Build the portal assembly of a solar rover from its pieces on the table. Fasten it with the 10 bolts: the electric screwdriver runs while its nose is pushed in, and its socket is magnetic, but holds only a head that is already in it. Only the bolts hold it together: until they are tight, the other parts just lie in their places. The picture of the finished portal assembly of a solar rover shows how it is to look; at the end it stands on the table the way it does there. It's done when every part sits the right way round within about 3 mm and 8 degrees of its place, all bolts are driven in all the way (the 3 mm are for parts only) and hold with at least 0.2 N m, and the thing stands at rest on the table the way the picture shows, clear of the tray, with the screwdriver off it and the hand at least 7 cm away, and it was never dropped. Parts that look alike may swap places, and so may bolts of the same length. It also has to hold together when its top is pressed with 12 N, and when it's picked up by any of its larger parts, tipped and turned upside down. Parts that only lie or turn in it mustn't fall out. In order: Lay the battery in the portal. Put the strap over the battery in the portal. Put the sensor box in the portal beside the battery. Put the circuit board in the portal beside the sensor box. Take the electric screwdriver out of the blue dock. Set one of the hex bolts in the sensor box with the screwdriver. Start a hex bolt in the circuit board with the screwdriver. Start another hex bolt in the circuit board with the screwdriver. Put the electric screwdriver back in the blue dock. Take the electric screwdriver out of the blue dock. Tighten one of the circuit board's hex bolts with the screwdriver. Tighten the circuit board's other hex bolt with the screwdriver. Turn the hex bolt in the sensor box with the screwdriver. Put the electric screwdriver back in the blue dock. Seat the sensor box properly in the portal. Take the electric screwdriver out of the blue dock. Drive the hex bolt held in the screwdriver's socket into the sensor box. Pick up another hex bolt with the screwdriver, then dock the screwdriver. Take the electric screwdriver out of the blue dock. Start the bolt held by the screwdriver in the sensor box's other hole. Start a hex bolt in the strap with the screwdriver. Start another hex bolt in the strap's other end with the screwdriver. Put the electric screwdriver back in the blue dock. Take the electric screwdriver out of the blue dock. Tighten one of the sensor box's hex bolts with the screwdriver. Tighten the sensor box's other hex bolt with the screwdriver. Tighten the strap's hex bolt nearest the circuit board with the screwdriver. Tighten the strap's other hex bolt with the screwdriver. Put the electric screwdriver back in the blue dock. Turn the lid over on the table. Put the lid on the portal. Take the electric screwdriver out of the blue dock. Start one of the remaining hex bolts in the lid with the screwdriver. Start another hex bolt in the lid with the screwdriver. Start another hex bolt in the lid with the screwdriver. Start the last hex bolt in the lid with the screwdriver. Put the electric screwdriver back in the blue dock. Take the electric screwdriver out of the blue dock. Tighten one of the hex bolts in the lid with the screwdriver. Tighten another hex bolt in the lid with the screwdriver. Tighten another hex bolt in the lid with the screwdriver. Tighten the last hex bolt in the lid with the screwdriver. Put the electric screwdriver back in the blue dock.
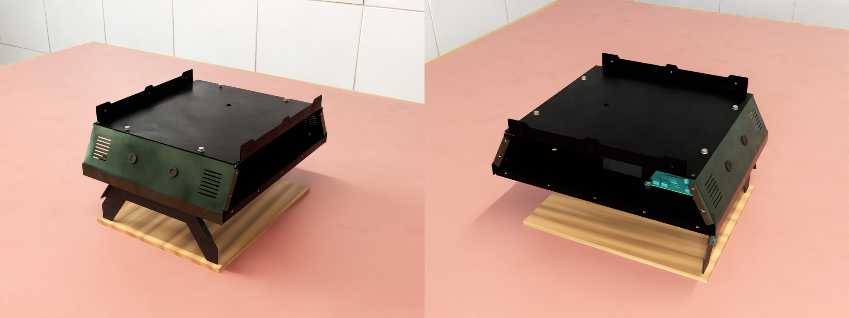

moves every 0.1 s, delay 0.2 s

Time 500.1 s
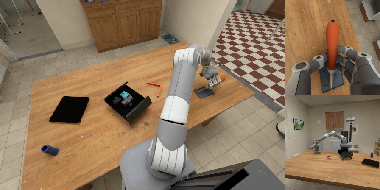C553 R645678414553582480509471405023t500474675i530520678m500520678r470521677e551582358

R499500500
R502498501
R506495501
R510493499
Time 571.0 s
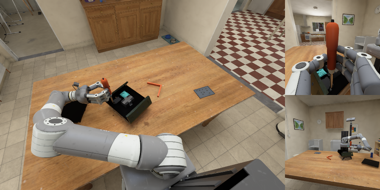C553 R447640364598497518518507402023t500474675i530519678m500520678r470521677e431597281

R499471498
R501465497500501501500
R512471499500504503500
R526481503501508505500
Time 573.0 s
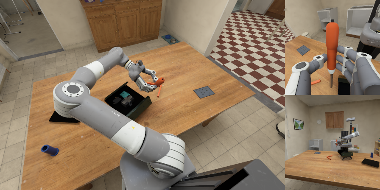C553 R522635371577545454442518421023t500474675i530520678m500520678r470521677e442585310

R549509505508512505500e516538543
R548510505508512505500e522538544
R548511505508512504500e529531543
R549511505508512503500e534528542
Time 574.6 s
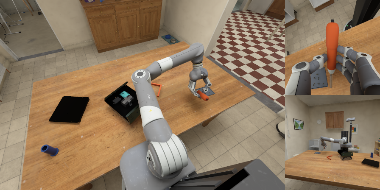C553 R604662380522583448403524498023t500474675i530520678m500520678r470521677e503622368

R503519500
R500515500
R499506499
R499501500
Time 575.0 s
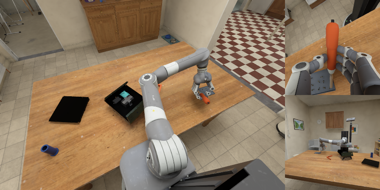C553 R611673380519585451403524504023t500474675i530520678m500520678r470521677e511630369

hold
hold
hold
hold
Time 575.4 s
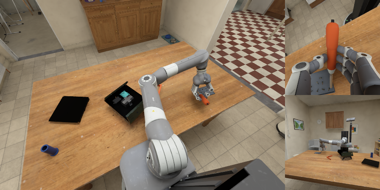C553 R611674380519585451403524504023t500474675i530520678m500520678r470521677e511631369

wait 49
R500500506
R500502511
R500505510
R500506506e505509499
R501504503
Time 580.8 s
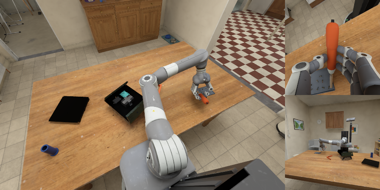C553 R611675383519585451403524504023t500474675i530520678m500520678r470521677e512631369

R502502502e505508500
R503500501
R504498499
R504498499
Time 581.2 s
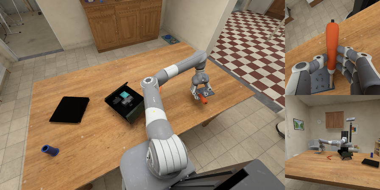C553 R611678385519585451403524504023t500474675i530520678m500520678r470521677e514636369

R504499499
R505499500
R505498500
R503495497500499500500
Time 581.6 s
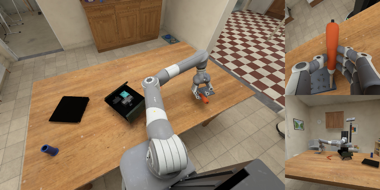C553 R613677384519585451403524504023t500474675i530520678m500520678r470521677e515635369

R502493494
R505494494500496500500
R509496496499493500500
R511498496499491500500
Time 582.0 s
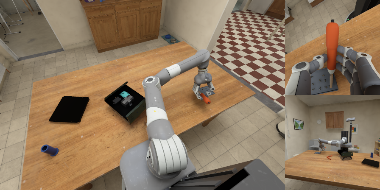C553 R615676383520585451403524503023t500474675i530520678m500520678r470521677e516634369

R513498495500489500500
R515498494500487500500
R515498495500487499500
R514499496500489499500
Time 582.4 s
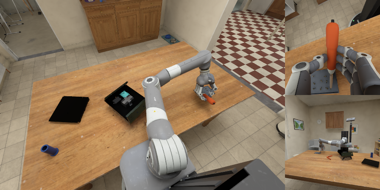C553 R620675381526585454403523490023t500474675i530520678m500520678r470521677e516635369

R512499497500490499500
R509499497500492500500e499506499
R505499497500495500500
hold
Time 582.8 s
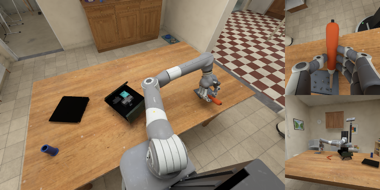C553 R627675379534585460407524471023t500474675i530520678m500520678r470521677e515638369

hold
R500499500500500499500
hold
hold
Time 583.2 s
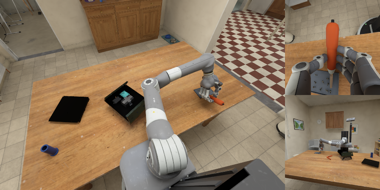C553 R628675378535585461408524468023t500474675i530520678m500520678r470521677e515638369

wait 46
Rt500523490
hold
hold
hold
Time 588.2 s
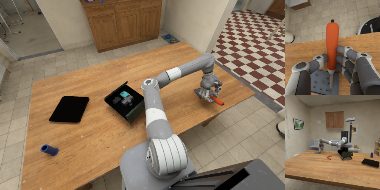C553 R628675378536585461408524468023t500474675i530520678m500520678r470521677e514638368

Rt500523491i500488496
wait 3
R500499501499500502500
R502499502498501505500
R504499504497502508500
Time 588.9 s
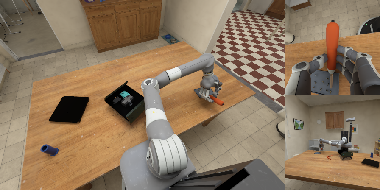C553 R628675378536585461408524468023t500475675i530520678m500520678r470521678e514638368

R505499505497503511500
R506499505496504514500
R507499505495504516500
R508499506495504515500
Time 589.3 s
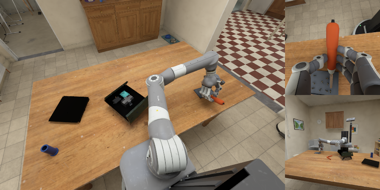C553 R629675380524587456405512470023t500475675i530520678m500520678r470521678e523631370

R507499506496503513500
R505500506498502509500
R502502505499501505500
R498504506500501503500
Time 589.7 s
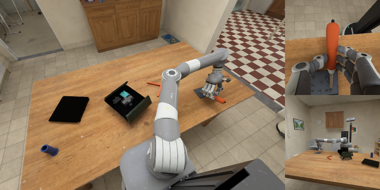C553 R632675382502586449404488476023t500475675i530520678m500520678r470521678e544620368

R496503507
R496501507
R495500507500501500500
R496500506
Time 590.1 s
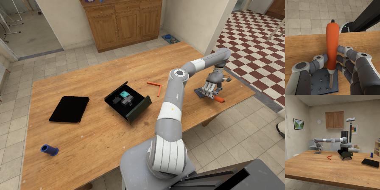C553 R631677385497585448404482477023t500475675i530520678m500520678r470521678e551619367

R498501504
R499501503
hold
hold
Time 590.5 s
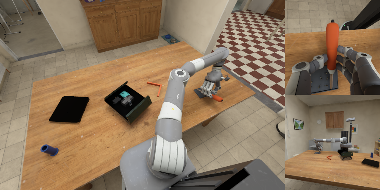C553 R630677388496585448404482478023t500475675i530520678m500520678r470521677e552619367

hold
R499499500
R500497496
R500495493
R500492490
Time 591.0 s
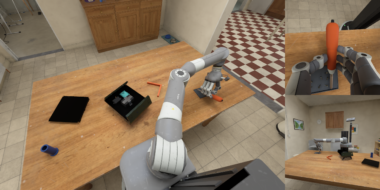C553 R630677388496586448404482478023t500475675i530520678m500520678r470521678e552619367

R496492491
R491495494
R492497496
R496498498
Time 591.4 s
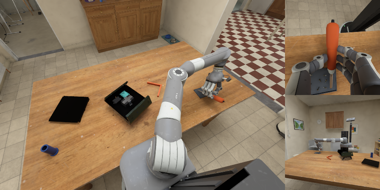C553 R629675384496586449404482478023t500475675i530520678m500520678r470521678e548617368

hold
hold
hold
hold
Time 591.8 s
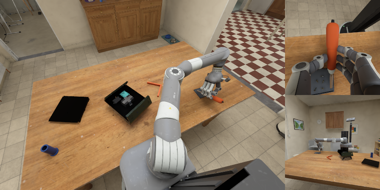C553 R627674383496586448404482478023t500475675i530520678m500520678r470521678e545617368

hold
hold
Rt500522491
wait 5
Ri500487495
hold
hold
hold
hold
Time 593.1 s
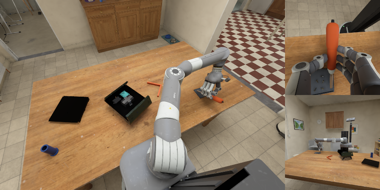C553 R627674383496585448404482478023t500475675i530520678m500520678r470521678e545617368

hold
hold
hold
hold
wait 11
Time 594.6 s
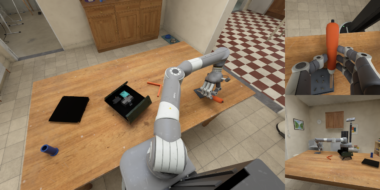C553 R627674383496585448404482478023t500475675i530520678m500520678r470521678e545617368

hold
hold
hold
hold
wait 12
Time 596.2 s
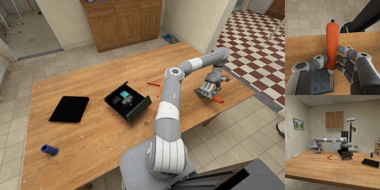C553 R627674383496585448404482478023t500475675i530520678m500520678r470521678e545617368

hold
hold
hold
hold
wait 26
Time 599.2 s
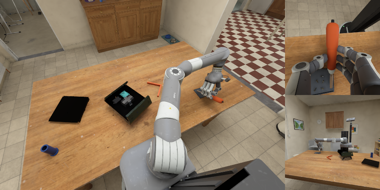C553 R627674383496585448404482478023t500475675i530520678m500520678r470521678e545617368

hold
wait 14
Rt500522492
hold
hold
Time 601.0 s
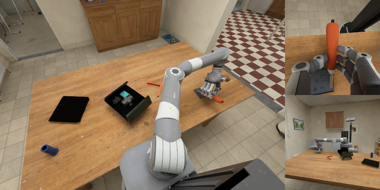C553 R627674383496585448404482478023t500475675i530520678m500520678r470521678e545617368

hold
Rt500522491
hold
hold
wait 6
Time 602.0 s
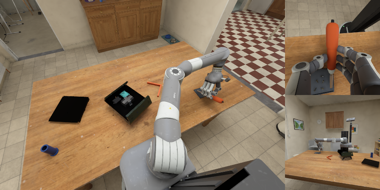C553 R627674383496585448404482478023t500474675i530520678m500520678r470521678e545617368

hold
hold
hold
hold
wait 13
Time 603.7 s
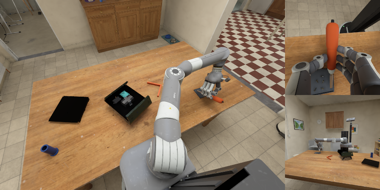C553 R627674383496585448404482478023t500474675i530520678m500520678r470521678e545617368

hold
hold
hold
hold
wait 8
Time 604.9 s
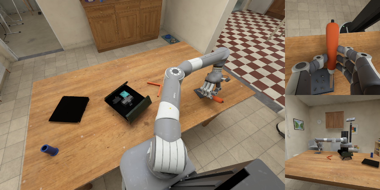C553 R627674383496585448404482478023t500474675i530520678m500520678r470521678e545617368

hold
hold
hold
hold
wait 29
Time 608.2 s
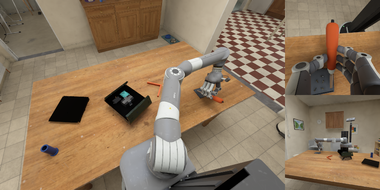C553 R627674383496585448404482478023t500474675i530520678m500520678r470521678e545617368

hold
hold
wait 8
Rm500487496
hold
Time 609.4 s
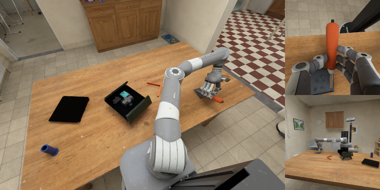C553 R627674383496585448404482478023t500474675i530520678m500520678r470521678e545617368

hold
hold
hold
hold
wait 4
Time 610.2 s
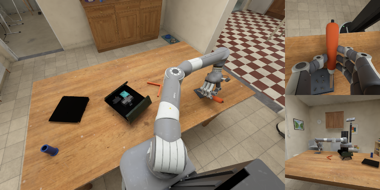C553 R627674383496585448404482478023t500474675i530520678m500520678r470521678e545617368

hold
hold
hold
hold
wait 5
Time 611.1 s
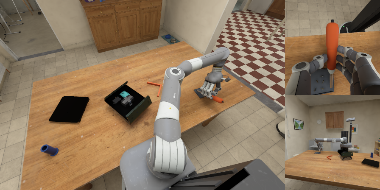C553 R627674383496585448404482478023t500474675i530520678m500520678r470521678e545617368

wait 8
Rm500487495
hold
hold
hold
